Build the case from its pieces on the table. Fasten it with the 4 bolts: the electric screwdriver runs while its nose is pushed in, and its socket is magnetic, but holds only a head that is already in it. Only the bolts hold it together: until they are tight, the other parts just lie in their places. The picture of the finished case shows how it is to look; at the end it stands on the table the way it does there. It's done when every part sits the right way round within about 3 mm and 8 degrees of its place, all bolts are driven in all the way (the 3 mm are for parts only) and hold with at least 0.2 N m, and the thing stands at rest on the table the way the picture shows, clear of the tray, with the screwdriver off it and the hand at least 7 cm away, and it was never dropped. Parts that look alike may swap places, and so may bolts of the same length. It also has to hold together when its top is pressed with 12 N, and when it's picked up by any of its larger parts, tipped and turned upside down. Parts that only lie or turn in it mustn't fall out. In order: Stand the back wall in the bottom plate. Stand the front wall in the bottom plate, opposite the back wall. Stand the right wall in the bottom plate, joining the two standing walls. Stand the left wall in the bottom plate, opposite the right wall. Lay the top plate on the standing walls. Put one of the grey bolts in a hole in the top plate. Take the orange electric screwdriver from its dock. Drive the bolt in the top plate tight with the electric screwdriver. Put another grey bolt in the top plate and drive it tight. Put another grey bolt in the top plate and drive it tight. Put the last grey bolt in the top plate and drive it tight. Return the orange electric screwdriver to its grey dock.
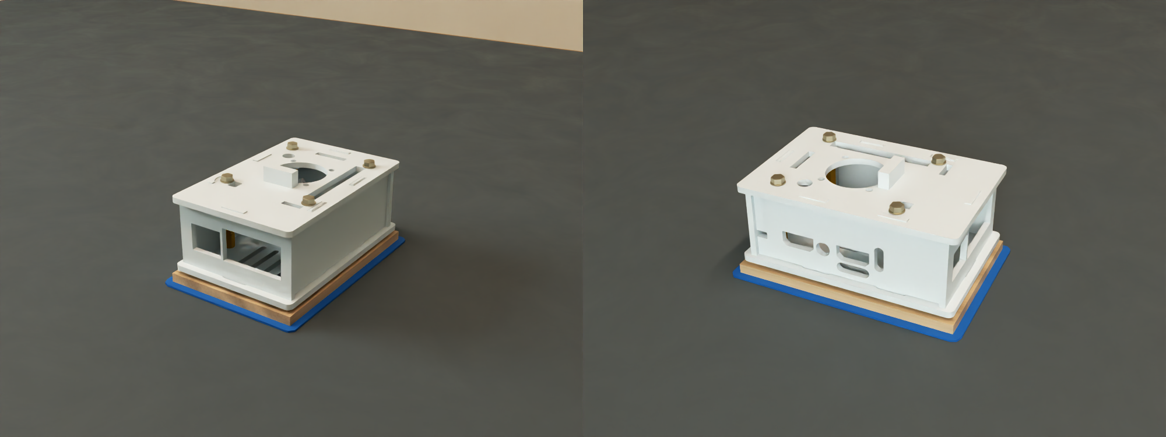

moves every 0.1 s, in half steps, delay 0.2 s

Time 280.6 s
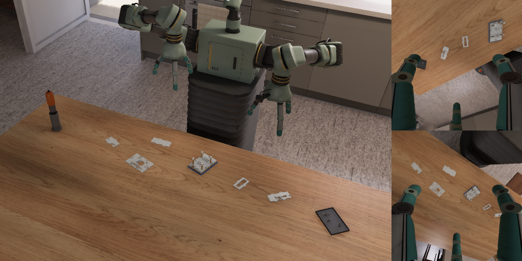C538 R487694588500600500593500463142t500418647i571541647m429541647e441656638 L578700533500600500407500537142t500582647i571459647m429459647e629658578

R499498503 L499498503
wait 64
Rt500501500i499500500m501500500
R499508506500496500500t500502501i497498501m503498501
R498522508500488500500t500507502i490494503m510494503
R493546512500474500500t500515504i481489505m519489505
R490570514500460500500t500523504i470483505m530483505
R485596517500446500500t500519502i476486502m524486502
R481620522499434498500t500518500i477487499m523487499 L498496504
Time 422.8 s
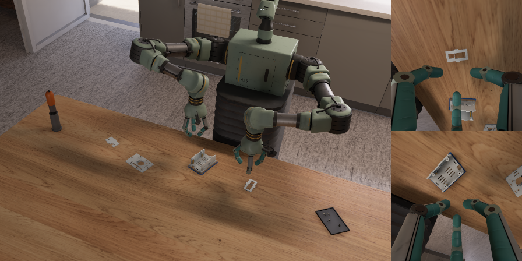C538 R510753577500600499408500539030t500477647i520511647m480512647e454683618 L565765539500600500488500401058t500537638i532481639m468481639e634697533

L505518497500450500500
L507526495500432500500
L508534494500418500500
L508536494500408500500
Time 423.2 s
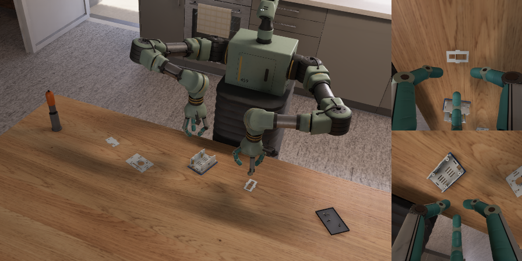C538 R510753577500600499408500539030t500477647i520511647m480512647e454683618 L565766538500600500505500400058t500537638i532481639m468481639e635698533

L508538494500404500500
L509538496500404500500
L509536496500408500500
L508534497500420500500e505538504
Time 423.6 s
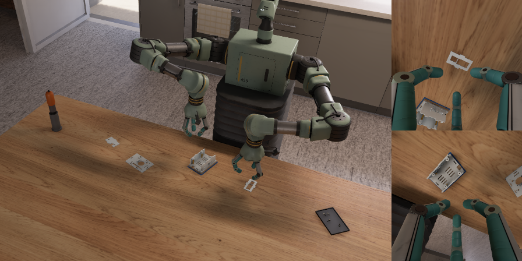C538 R510753577500600499408500539030t500477647i520511647m480512647e454683618 L566773537501600500555500416058t500537638i532481639m468481639e636707534

L507526495500434500500
L505518497498452501500
L503512498498466501500
L503506501500480500500
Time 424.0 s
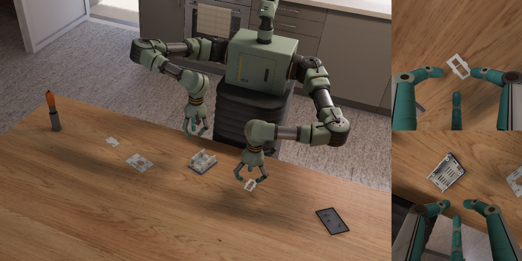C538 R510754577500600499408500539030t500477647i520511647m480512647e454683618 L567777536501600500580500440058t500537638i532481639m468481639e637711534

hold
L501500502500496500500
hold
hold
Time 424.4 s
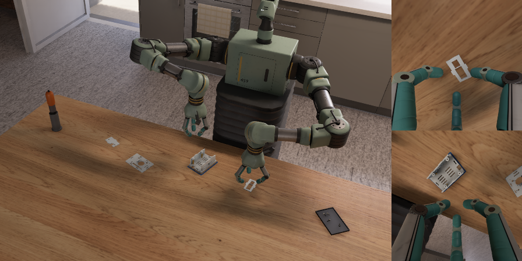C538 R510753577500600499408500539030t500477647i520511647m480512647e454683618 L568779536501600500587500450058t500537638i532481639m468481639e637714534

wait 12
L501502502
L501512502
L503524501
L503530501
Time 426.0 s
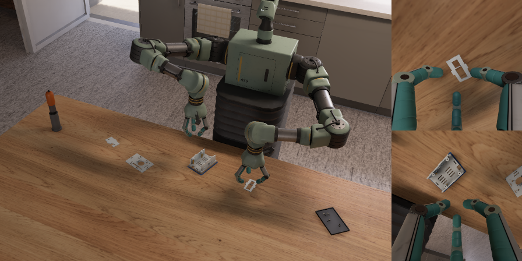C538 R510753577500600499408500539030t500477647i520511647m480512647e454683618 L567779536500600500587500450058t500537638i532481639m468481639e637714534

L503530501
L501528502
L502524503t500499499i500500499m501501499
L501520502
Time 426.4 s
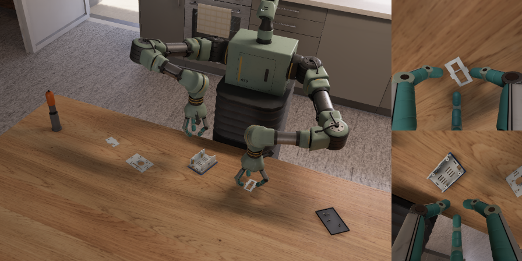C538 R510753577500600499408500539030t500477647i520511647m480512647e454683618 L568784536500600500587500450058t500537638i532481639m468481639e637717535

L501516502t500498498i499501499m502501499
L501514502t500497499i496502499m504502499
L501510502t500495499i493504498m507504498
L502510503t500495499i492504498m508504498
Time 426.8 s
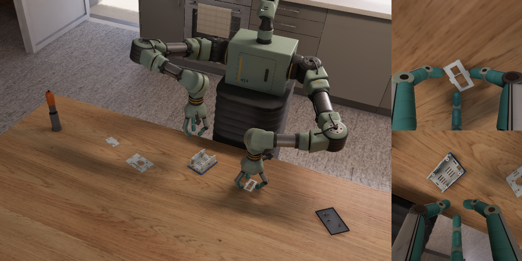C538 R510753577500600499408500539030t500477647i520511647m480512647e454683618 L568787536500600500587500450054t500535637i531482638m469482637e637719535

Li493504498m506503498
Lt500498499
Li500501499m500501499
Lt500497499i499502497m501502497
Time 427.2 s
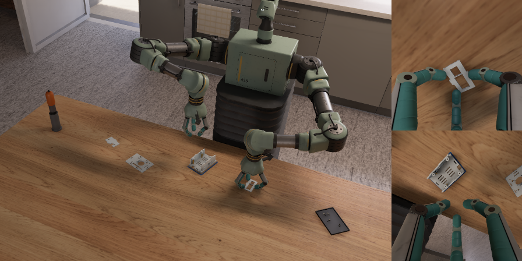C538 R510753577500600499408500539030t500477647i520511647m480512647e454683618 L568788536500600500587500450044t500532635i525485635m475485635e637719535

Lt500493496i496503495m505503495
hold
L499500503m504503497
L501492504i498504498m502504498
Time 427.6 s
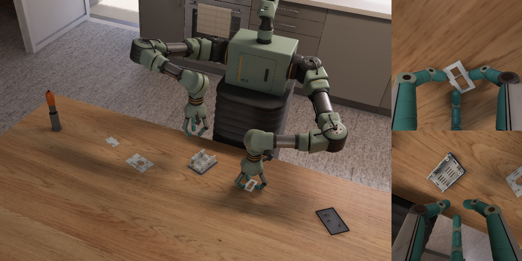C538 R510753577500600499408500539030t500477647i520511647m480512647e454683618 L568788536501600500587499450042t500532634i523485633m477485633e637719535

L501482504
L501470504t500493497i497505498m502505498
L502458503t500492497m502506498
L502448503i497506498
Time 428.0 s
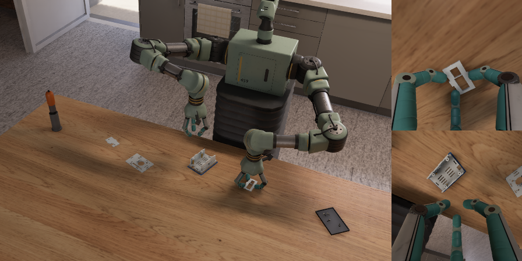C538 R510753577500600499408500539030t500477647i520511647m480512647e454683618 L568787536501600500587500450041t500532634i523484632m478484632e637719535

L504446502
L501454502
L501468502t500491496
hold
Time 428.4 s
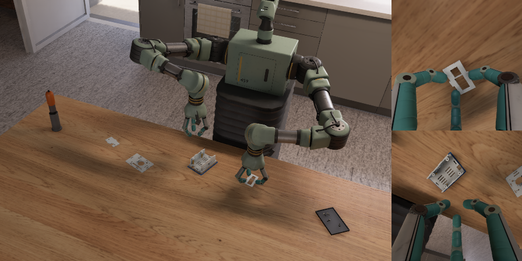C538 R510753577500600499408500539030t500477647i520511647m480512647e454683618 L568780536500600500587500450041t500532634i522485632m478485632e638714535

Li498506498
hold
L501496502
hold
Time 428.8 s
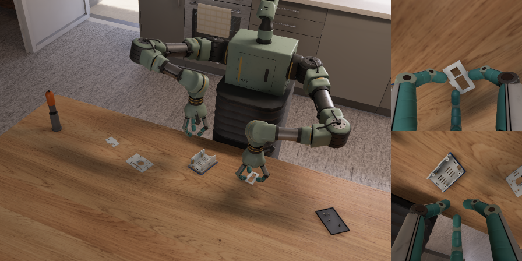C538 R510753577500600499408500539030t500477647i520511647m480512647e454683618 L568778536500600500587500450041t500532634i522485632m478485632e638713534

hold
hold
Li499506499m501506499
hold
hold
Lt500491495
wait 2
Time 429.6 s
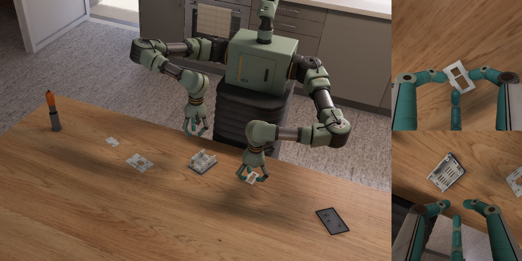C538 R510753577500600499408500539030t500477647i520511647m480512647e454683618 L568778536500600500587500450041t500532634i522485632m478485632e638713534

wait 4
Lm500506498
Li500506498
hold
Lm500506499
hold
hold
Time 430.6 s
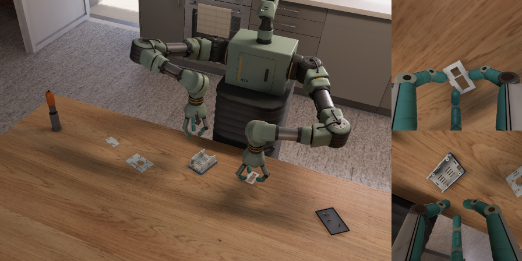C538 R510753577500600499408500539030t500477647i520511647m480512647e454683618 L568778536500600500587500450041t500532634i523485632m478485632e638713534

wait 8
R503496501 L501496502
R514494495499500496500 L501486504
R529488490496500491500 L500470507
R552482481493498483500 L496450512501500502500
R571476473490498475500 L494432516502498506500i500506499
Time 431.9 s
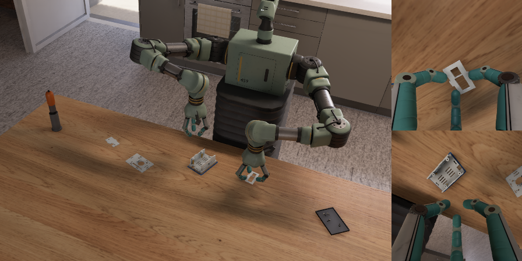C538 R511753576501600499408501539030t500477647i520511647m480512647e454683617 L568777537500600500587500450041t500532634i523485632m478485632e638712534

R591470462489498469500 L494422523506498515500
R608466455485498464500 L494418531511496526500
R618464449483498461500e525530459 L493426536518494541500
R622464448483498458500 L489440541525492554500
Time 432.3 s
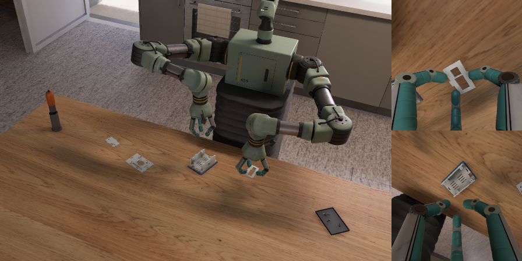C538 R521750572513599495408514537030t500477647i520511647m480512647e456686613 L567768539496600501587504451041t500532634i523485632m478485632e640708534

R619468450483498458500 L488458547531490566500
R609470457484500462500 L486472551536488577500e612604550
R593476466486500469500 L487482552539488582500
R572480475490500475500 L488488550540488579500t500492497i496504497m504504497
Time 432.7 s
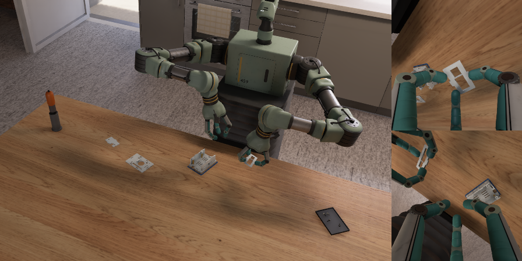C538 R540745563533593487413536534030t500477647i520511647m480512647e460691607 L564759546469594513584533457041t500532634i523485632m478485632e654718538

R549488483493500483500 L491492543536490570500
R532492490495500489500 L491494533528492556500
R517494496495500493500 L493496525520494540500
L495496518514496527500
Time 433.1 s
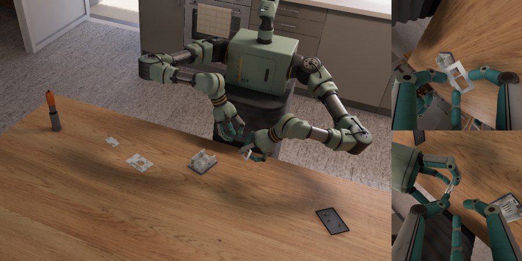C538 R551742559545588482419548532030t500477647i520511647m480512647e463694603 L561757553435571527565571472040t500531634i522485631m478486631e668734548

hold
hold
hold
hold
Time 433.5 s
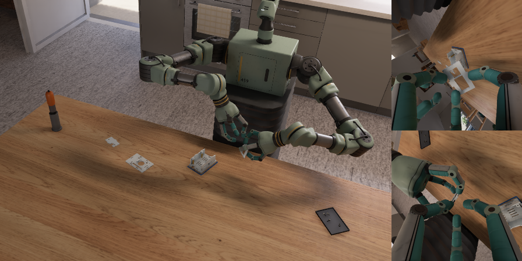C538 R553742559547586481420550531030t500477647i520511647m480512647e463695603 L560756555425559530555581479039t500531634i522485631m478485631e671738552

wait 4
L499498503
R503502501
R509512499502500499500
R517524496503498501500
R523534494
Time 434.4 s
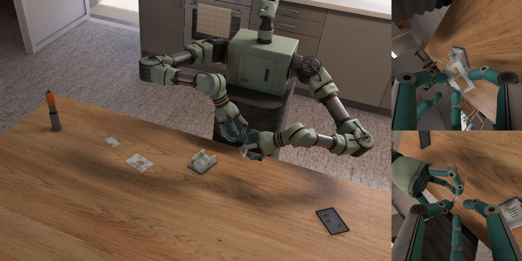C538 R553742558547586481420550531030t500477647i520511647m480512647e464695602 L560756556424558531554582479039t500531634i522485631m478485631e671739552

R524538493503498501500
R521538495
R518534495
R515530497
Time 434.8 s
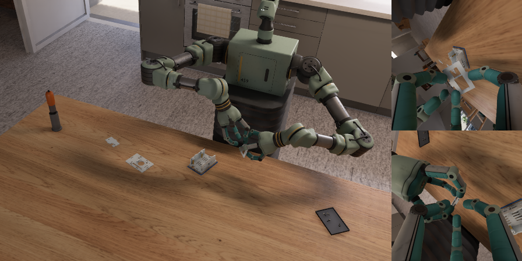C538 R556747557547587483419550532030t500477647i520511647m480512647e466699599 L560756556424558531554582479039t500531634i522485631m478485631e671739552

R513524498
R512518499
R507510500
hold
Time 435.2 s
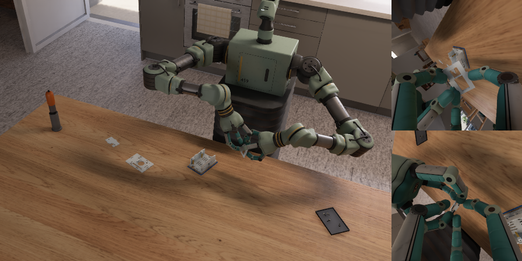C538 R559752556547587483419550532030t500477647i520511647m480512647e468701598 L560756556424558531554582479039t500531634i522485631m478485631e671739552

R501500502
hold
hold
hold
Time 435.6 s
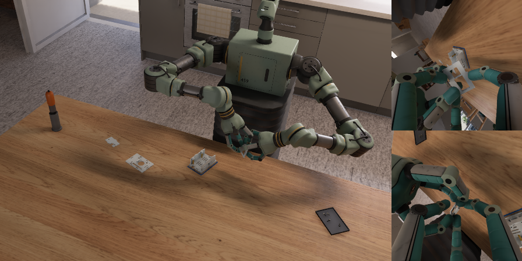C538 R559753556547587483419550532030t500477647i520511647m480512647e469702597 L560756556424558531554582479039t500531634i522485631m478485631e671739552

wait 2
R499498503
Rt500504500i497498500m503498500
R499500503t500505500i495497500m505497500
Rt500505500
Rt500505500i495497500m505497500
Rt500505500i495497500m505497500
Rt500505500i495497500m505497500
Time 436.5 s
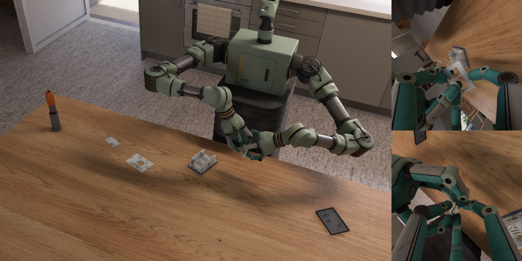C538 R559753556547587483419550532019t500483647i515509647m485509647e469702597 L560756556424558531554582479039t500531634i522485631m478485631e671739552

Rt500505500i494496499m501499499
Rt500505500i494496499
Rt500505500i494496499 Li497504499
Rt500505500i494496499
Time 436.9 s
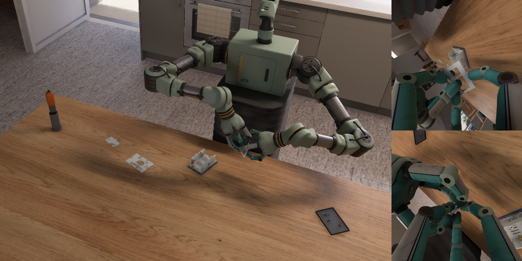C538 R559753556547587483419550532010t500489647i511507648m487508647e469702597 L560756556424558531554582479039t500531634i521485631m479485631e672739552

Rt500501500
Rt500505496i491493494m508495496
Rt500511493i485489489m515491492
Rt500515490i480486484m519489488
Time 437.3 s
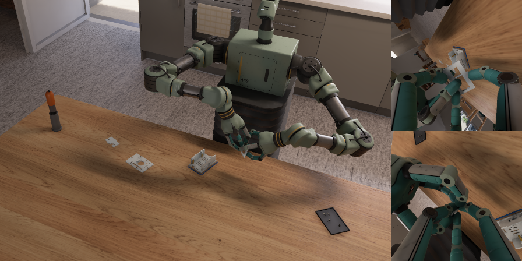C538 R559753556547587483419550532007t500491647i509507649m487508647e469702597 L560756556424558531554582479039t500531634i521485631m479485631e672739552

Ri484487487m513490491
Rt500515492
Rt500514492i485487488m511490492
hold
Lt500493497i498504499m502504499
Ri486486488 Lt500497502i503501504m497501504
Lt500506507i509498507m491498507
Rt500514492i484487487m513490490 Lt500509507i512496509m490497508
R501494502 Lt500510505i513495508m487495508
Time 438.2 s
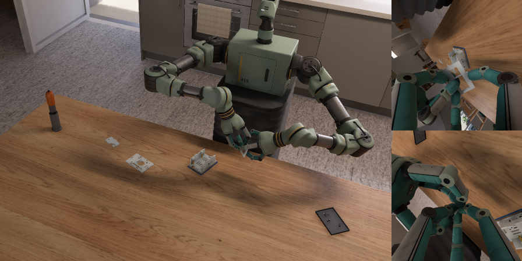C538 R559754556547587483419550532000t500493646i505506646m493506644e469702597 L560756556424558531554582479039t500531635i522485632m479485632e672739552

Lt500505501i514495507m485494508
Rm513490491 Lt500501500i512496505m486495506
Li509497503m496499501
Lt500499500i503498501m502501499
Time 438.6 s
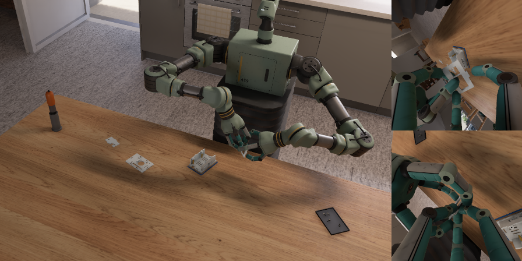C538 R559754556547587483419550532000t500493645i504507646m493507644e469702597 L560756555424558531554582479060t500540641i531481640m467481641e672739553

Li497501498m505502498
L503494501i495502498
L511488498i495502498
L523480491
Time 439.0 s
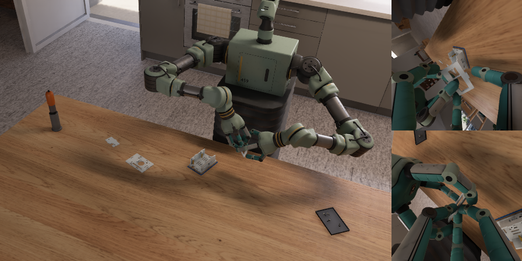C538 R559753556547587483419550532000t500493646i504506646m493507644e469702597 L560756556424558531554582479067t500539641i539479643m464480642e671739552

L534472486
L542466483
L541466486
L534470489
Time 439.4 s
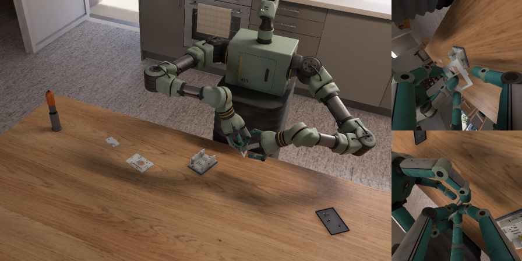C538 R559753556547587483419550532000t500493646i504506646m493506644e469702597 L564754554424558531554582479062t500539641i534481641m466481641e675736553

L525478495
Ri485486488 L515484497
L509488499
hold
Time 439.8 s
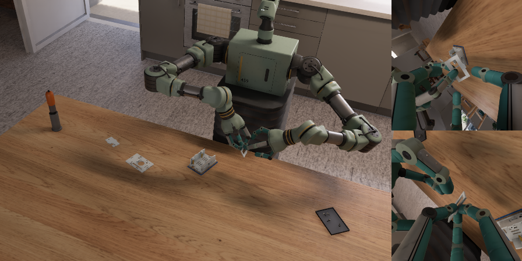C538 R559753556547587483419550532000t500493646i504506646m493506644e469702597 L569750552424558530554582479062t500539641i534481641m466481641e679733554

L501496502
hold
hold
hold
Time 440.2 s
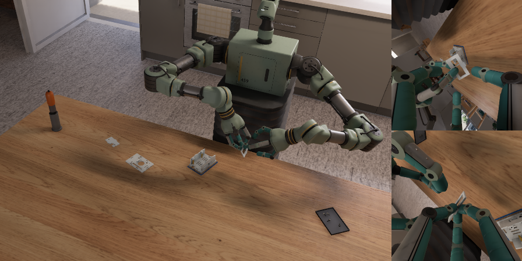C538 R559753556547587483419550532000t500493646i504506646m493506644e469702597 L570749552424558531554582479062t500539641i534481641m466481641e679733554

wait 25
L501498502499500498500
L513498498493502490500
R498498504501504502500 L526498492487502477500
R494500509505514504500 L548500484479504459500
R486502515511528505500 L567502478470506443500
R475506524517548508500 L586508473464508426500
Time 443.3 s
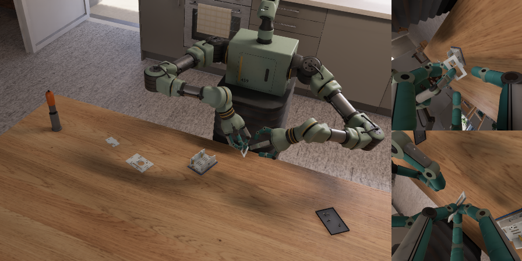C538 R559753556546587483420549533000t500493646i504506646m493506644e469702597 L573750550430565528560576475062t500539641i534481641m466481641e679729553

R467510533524566510500 L598508469460510416500
R461514542526582514500 L598508467460510413500
R456516545526594514500 L592506468462510417500
R454518546523602513500 L576504472469508429500
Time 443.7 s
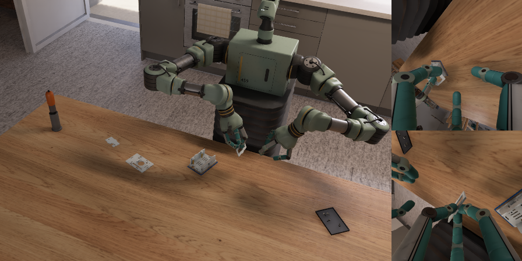C538 R555755560537591481431541560000t500493646i504506646m493506644e468701598 L587752546462591516582541460062t500539641i534481641m466481641e677715547

R451518548521606513500 L560502481476506444500
R450518547515608511500 L540500487483504461500
R449518549512608511500 L525500495489502474500
R449520549507610510500
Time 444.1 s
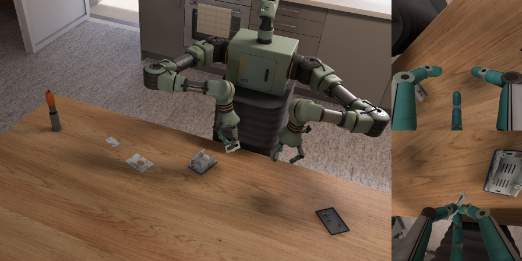C538 R547758567519595477470528591000t500493646i504506646m493506644e468700598 L599753541494600503588507453062t500539641i534481641m466481641e672705543

R450520551501608509500
R453520549497606509500
R457518544493598507500
R466516538492582506500
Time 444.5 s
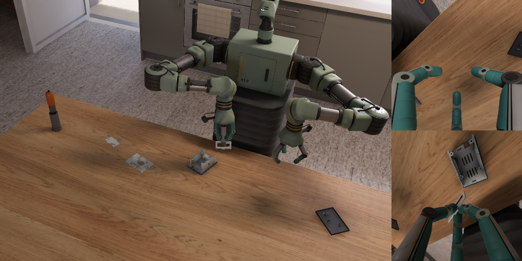C538 R539762574500597474523525594000t500493646i504506646m493506644e470701597 L601754541500600500588500453062t500539641i534481641m466481641e670703542

R473512531492564506500i486486488
R480506524493544505500
R486502515495530503500
R491500508
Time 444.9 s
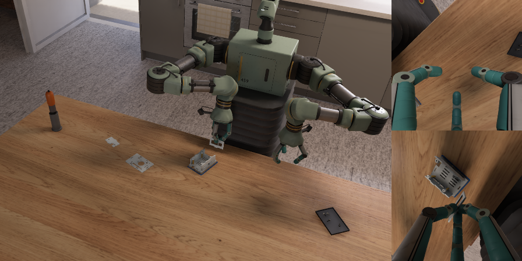C538 R534764579487595473555530578000t500493646i505506646m493506644e472703595 L601754541500600500588500453062t500539641i534481641m466481641e670703542

hold
hold
hold
R499498503
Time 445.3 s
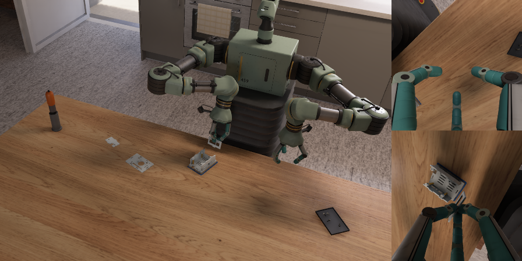C538 R533765579485595472561531573000t500493646i505506646m493506644e472703594 L601754541500600500588500453062t500539641i534481641m466481641e670703542

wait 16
R499500503
R497512499
R495526496498502501500
R490540492
R488548489e495522506
R488548489498502501500e495512506 Le497496499
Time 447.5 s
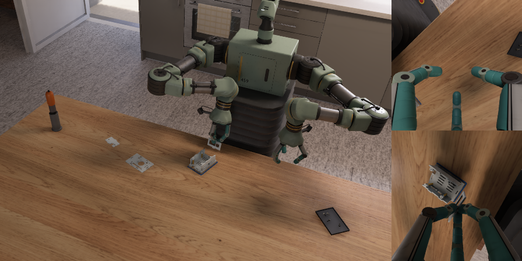C538 R532768579484595472561532573000t500493646i505506646m493506644e472705594 L601754541500600500588500453062t500539641i534481641m466481641e670703542

R488544489497502502500
R489532491
R491524494
R493516497
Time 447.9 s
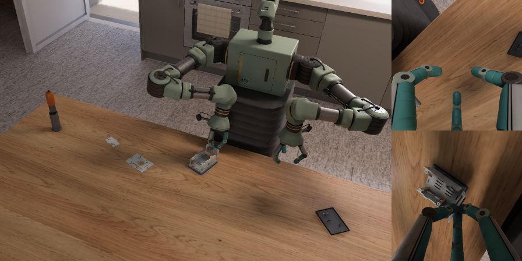C538 R530775577483594471561533572000t500493646i505506646m493506644e472707595 L601753541500600500588500453062t500539641i534481641m466481641e670702542

R494512499
R498506501
Ri486486489
hold
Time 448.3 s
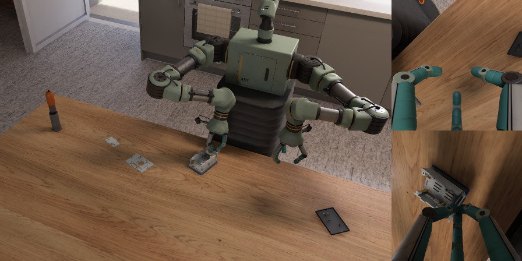C538 R530777576483594471561533572000t500493646i504506646m493506644e471708595 L601754541500600500588500453062t500539641i534481641m466481641e670702542

Rt500515491
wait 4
R497496502501500502500
R498496504504502502500
R496496505505502504500
